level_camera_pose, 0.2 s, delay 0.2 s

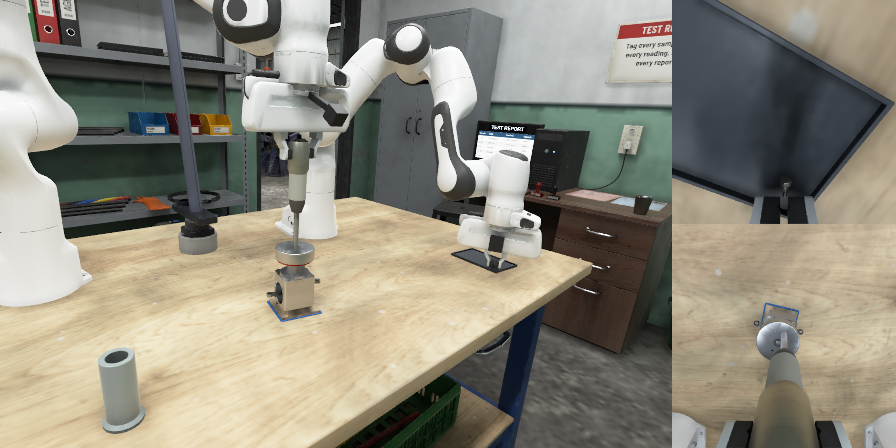R -61 76 690, -1 100 0, -75 0 -66, 37. L 433 367 962, 0 100 0, 88 0 -48, 4. Camera 389, 1 28 96, 100 -5 0
R485519423499600500425500434037 L608592491500600500588500452004

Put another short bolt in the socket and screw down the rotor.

R485520423500600500425500434027 L609592492500600500588500452007
